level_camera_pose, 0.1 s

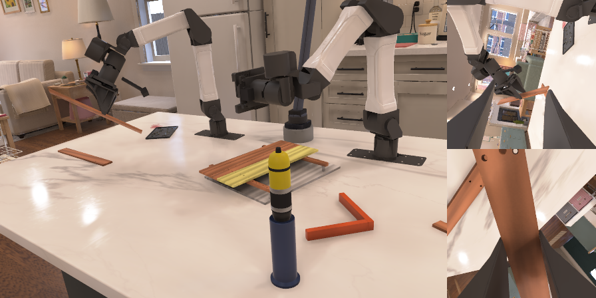R -408 249 1200, -43 73 -52, 31 -42 -85, 34. L 49 180 1048, -59 2 80, 2 100 -1, 52. Camera 411, -3 32 95, 100 10 0
R398562550457573448531458415034 L512545512441502580502600499052

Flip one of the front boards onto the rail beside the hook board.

R403561545458568440551463422032 L515544513443500582500600500052
